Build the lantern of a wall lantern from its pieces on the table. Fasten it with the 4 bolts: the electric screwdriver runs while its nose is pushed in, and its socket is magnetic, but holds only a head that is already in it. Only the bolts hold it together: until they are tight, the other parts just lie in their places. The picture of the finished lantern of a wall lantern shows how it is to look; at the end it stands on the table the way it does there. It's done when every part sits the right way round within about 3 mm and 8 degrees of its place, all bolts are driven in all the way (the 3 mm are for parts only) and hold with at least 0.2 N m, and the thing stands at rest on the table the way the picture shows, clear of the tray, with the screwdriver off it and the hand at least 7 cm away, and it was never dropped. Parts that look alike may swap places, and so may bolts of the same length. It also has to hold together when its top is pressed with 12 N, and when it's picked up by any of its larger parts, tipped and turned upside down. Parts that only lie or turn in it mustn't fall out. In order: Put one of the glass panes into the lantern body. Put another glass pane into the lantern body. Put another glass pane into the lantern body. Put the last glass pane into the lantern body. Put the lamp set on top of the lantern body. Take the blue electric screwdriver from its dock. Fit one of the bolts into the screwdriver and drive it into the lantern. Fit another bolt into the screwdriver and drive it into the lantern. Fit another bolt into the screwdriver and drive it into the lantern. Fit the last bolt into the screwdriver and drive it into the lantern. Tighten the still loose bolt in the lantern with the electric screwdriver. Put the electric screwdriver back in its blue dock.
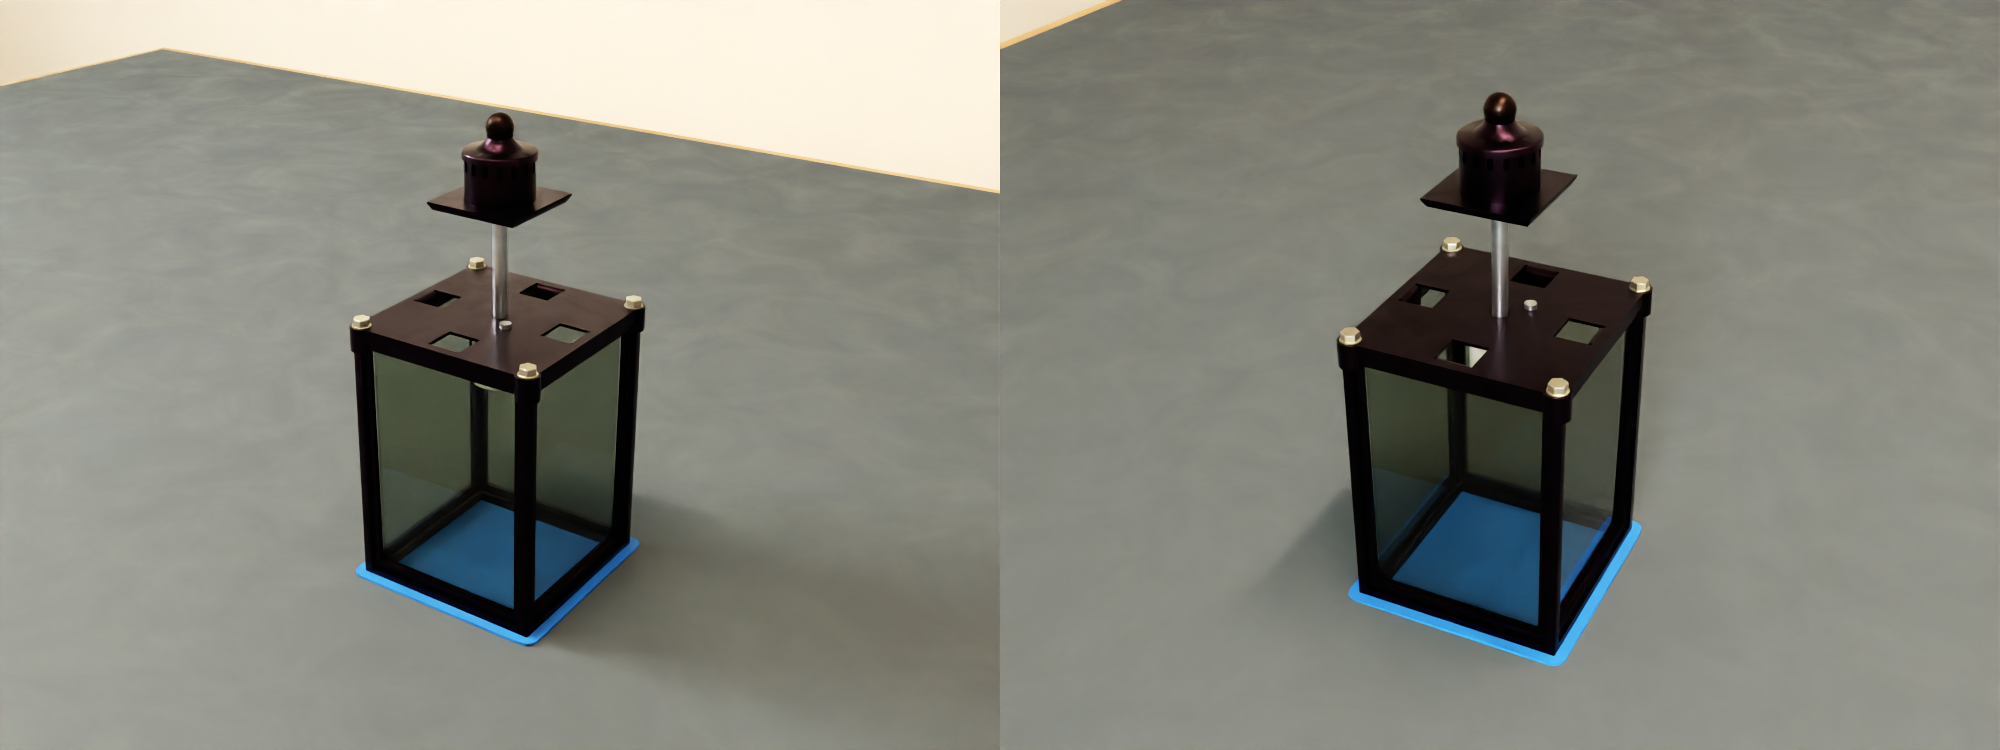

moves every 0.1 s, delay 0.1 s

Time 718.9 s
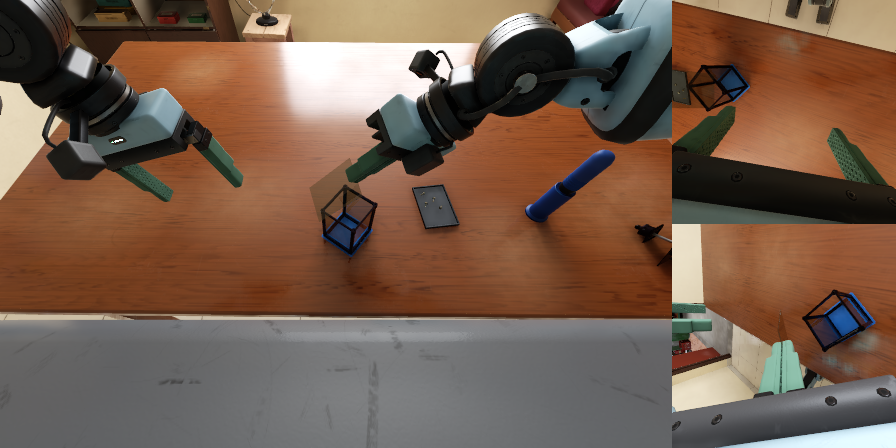C559 R506572314435576504569556546000e613517286 L450573307524597500403524498110e372534269 E500560

R502495499523476492500 L464496494500500518500
R502495500522476492500 L475497496500500513500
R503494500522476491500e496491500 L486498498500500507500
R503495501521475491500 L494500499
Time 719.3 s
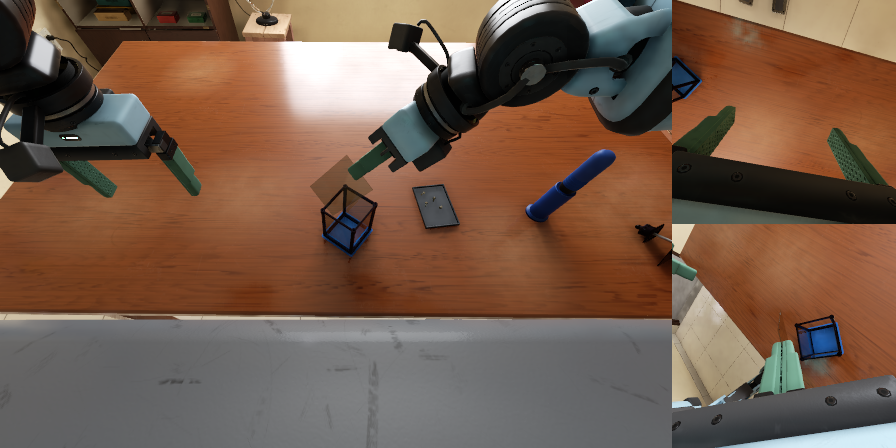C559 R507569314442581508550527583000e612515286 L436571305501600500400501498110e370531267 E500560

R502495500520474491500
R503495500520474491500
R503494499520474490500e495490499
R503495500519474489500 Le501498501
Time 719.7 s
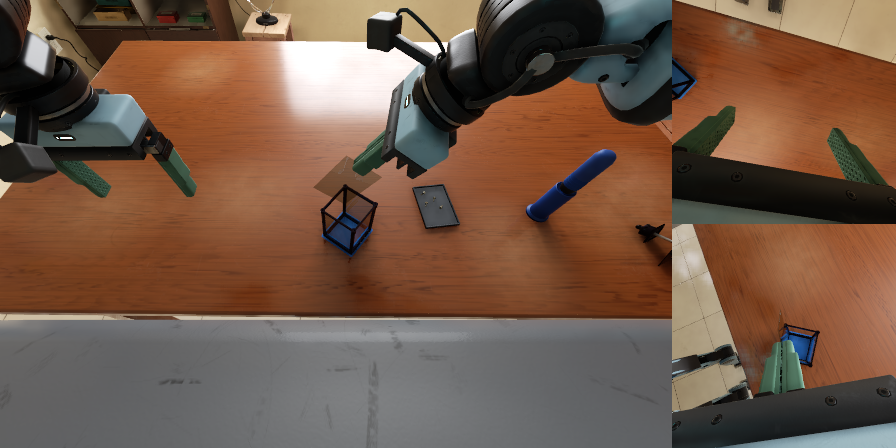C559 R509567313449585513515493599000e611512286 L435570305500600500400500498110e370530266 E500560

R502495500518474489500
R502493500517474489500
R503495499517473488500e494491501
R503496500516473488500
